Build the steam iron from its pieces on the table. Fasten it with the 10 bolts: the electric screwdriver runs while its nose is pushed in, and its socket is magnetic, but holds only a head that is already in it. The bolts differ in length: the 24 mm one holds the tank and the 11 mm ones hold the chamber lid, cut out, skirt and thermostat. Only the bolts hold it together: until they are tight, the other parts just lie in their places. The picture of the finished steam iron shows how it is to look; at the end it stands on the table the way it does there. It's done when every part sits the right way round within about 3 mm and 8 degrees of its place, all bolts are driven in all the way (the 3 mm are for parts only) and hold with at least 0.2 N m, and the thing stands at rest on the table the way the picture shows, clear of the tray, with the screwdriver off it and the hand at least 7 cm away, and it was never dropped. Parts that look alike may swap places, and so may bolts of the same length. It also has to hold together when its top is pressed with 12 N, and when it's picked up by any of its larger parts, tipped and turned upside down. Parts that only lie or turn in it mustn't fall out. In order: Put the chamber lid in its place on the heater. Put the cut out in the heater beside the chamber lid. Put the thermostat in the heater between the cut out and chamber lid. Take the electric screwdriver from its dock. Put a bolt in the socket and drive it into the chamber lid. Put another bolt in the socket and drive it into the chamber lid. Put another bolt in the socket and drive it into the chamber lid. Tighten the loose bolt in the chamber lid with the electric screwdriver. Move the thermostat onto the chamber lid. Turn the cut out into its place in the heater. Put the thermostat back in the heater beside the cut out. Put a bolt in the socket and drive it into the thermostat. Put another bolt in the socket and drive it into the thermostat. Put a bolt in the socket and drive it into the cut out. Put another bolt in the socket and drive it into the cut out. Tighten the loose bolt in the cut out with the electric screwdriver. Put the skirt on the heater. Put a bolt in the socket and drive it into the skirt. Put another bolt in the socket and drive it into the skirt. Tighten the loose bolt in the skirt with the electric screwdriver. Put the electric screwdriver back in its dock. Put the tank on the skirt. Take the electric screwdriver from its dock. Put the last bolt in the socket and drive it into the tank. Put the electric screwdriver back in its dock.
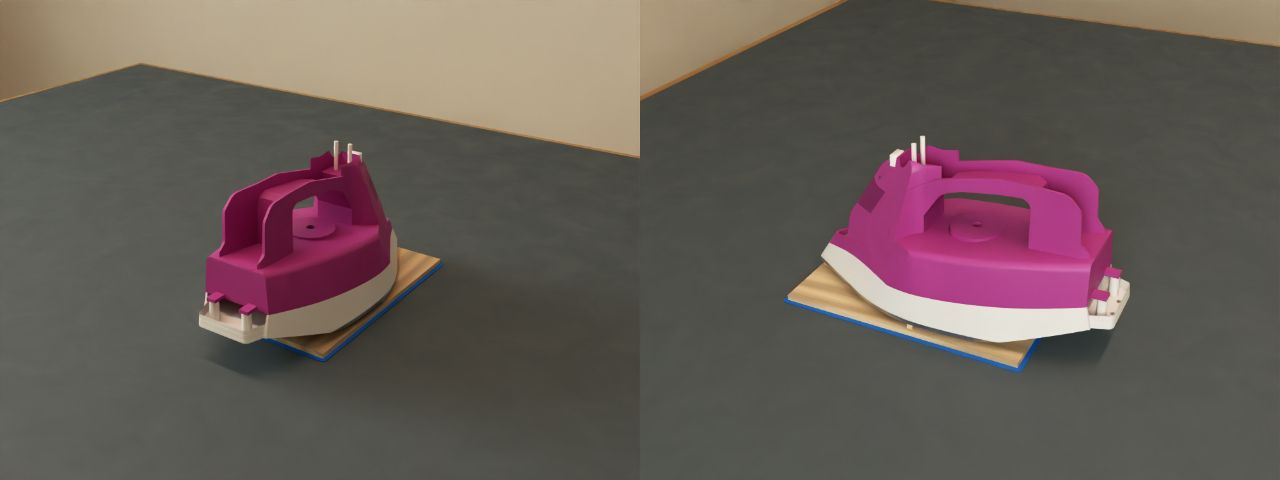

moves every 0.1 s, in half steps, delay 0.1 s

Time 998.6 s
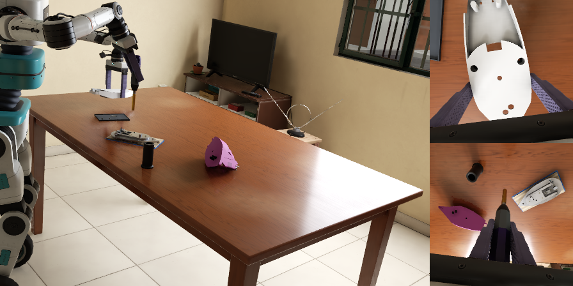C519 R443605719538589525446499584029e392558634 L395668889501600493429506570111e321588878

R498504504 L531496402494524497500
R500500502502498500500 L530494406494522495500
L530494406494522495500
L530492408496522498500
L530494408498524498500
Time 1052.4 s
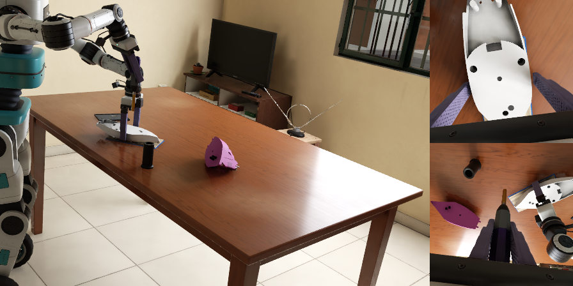C519 R442606721536589528440499580029e391558633 L432679767499600501525500597128e376604818

L500474500
L502462498
L502460500
L502468500
L500484502
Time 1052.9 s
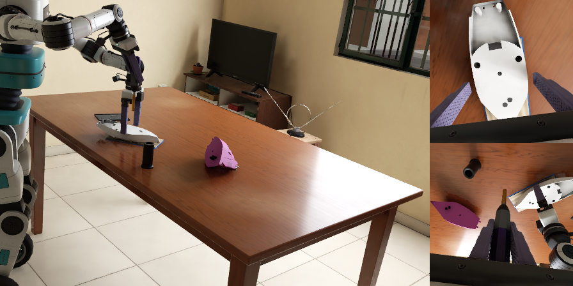C519 R442606721536589528440499580029e391558633 L433671767500600500525500597128e378602819

hold
hold
hold
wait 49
L498498504500500500494
L493496513498500498500
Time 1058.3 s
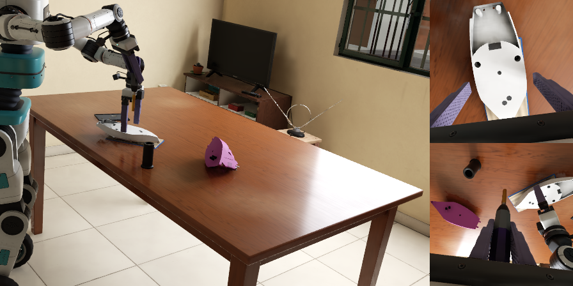C519 R442606721536589528440499580029e391558633 L432670767499600501525500597128e378601819

L481492529496502496477
L470486548496502496500
L460482565495502494468
L453482576495504494500
L449486582494506495474
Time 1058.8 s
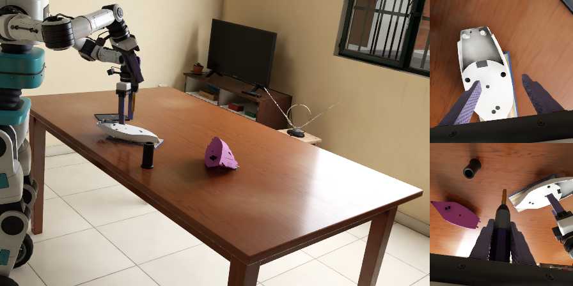C519 R442606720536589528440499580029e391558633 L425666779505600497526502596081e371603834

L451490584494506495500
L452498588498504498470e435486583
L452506592500504500500
L454514592502506504476
L458524591505506506500
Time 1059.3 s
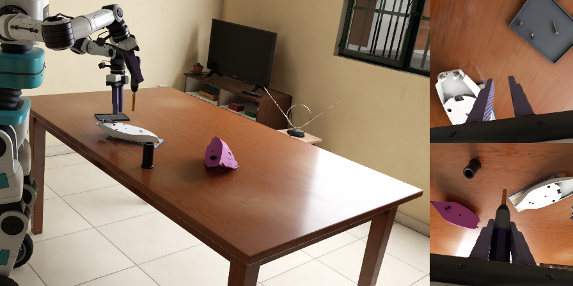C519 R442606721536589528440499580029e391558633 L412665803508600494531503595020e353602858

L465528583507504507497
L472530574507504507500
L479526560507504507500
L484520541505502506500
L492512523
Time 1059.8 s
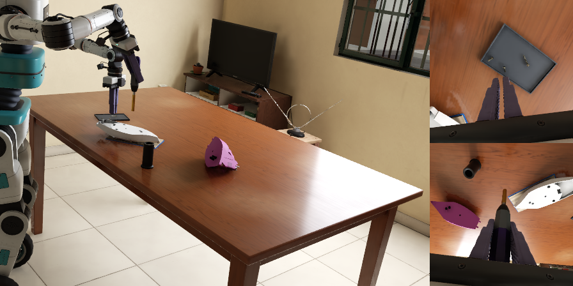C519 R442606721536589528440499580029e391558633 L404673823502600500535500594008e342599867

hold
L498500502
hold
hold
hold
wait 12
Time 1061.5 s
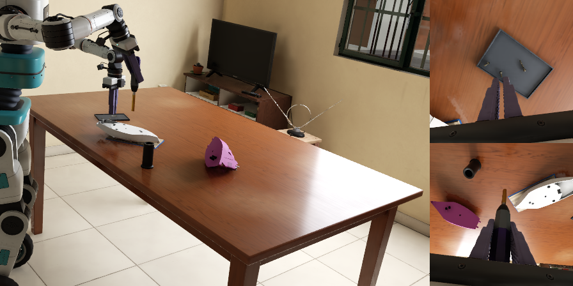C519 R442606721536589528440499580029e391558633 L403674825501600500535500594008e340598868

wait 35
L500502500500500500492
L494512499
L488524497500498500500
L488526497
L494522497
L500518498
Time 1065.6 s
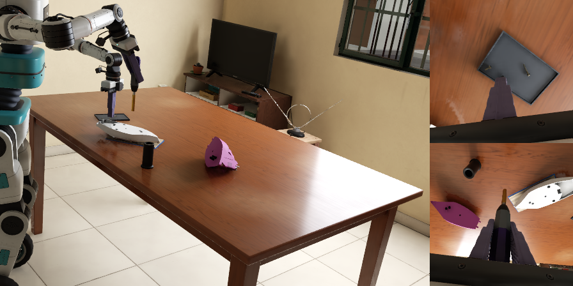C519 R442606721536589528440499580029e391558633 L402678825501600500534500594000e339600868

L500514500
L498508504
L495506510
L491506513
L489506515
